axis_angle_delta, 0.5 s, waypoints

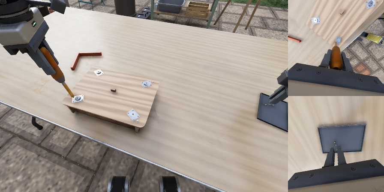R 412 -500 40, 0 0 -100, -92 40 0, 10. L 400 255 209, 0 -1 -100, -98 -18 0, 30. Base. Head 0 52. Camera 115 0 437, 62 0 -79, 0 -100 0

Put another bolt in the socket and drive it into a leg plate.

left position: 0.0 0.0 -0.8; rotation: -0.92 0.38 0.12 0.3; gripper: 0.0
base: 0.0 0.0 0.0
head: -0.1 0.0
